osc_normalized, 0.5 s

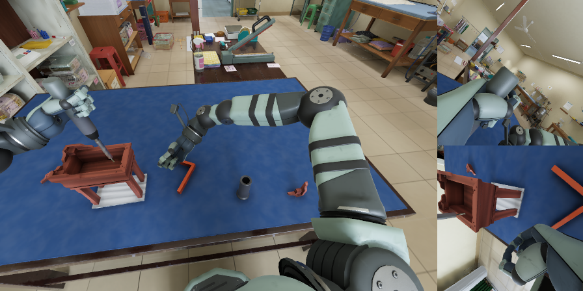R 459 17 947, -57 82 6, 26 25 -93, 0, tips 15 34 90, 16 43 91, 5 37 56, -8 35 50. L 503 83 1157, -24 -97 11, -97 23 -6, 0, tips 30 -55 86, 16 -30 59, 5 -30 58, -8 -26 54. Base. Head -23 48. Camera 128 -30 1356, 62 -26 -74, -38 -92 0

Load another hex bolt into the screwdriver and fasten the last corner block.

[-0.074, 0.375, -0.134, -0.155, 0.240, 0.109, 1.00, 0.000, 0.000, 0.000, 0.000, 0.000, 0.000, 0.000, 0.000, 0.000, 0.000, 0.000, 0.000, 0.002, 0.000, -0.200, 0.000, 0.000, 0.000, 1.00, -0.006, -0.004, -0.006, 0.000, 0.000, 0.000, 0.000, 0.000, 0.000, 0.001, 0.000, 0.006, 0.000, 0.000, 0.000, 0.000, 0.000]
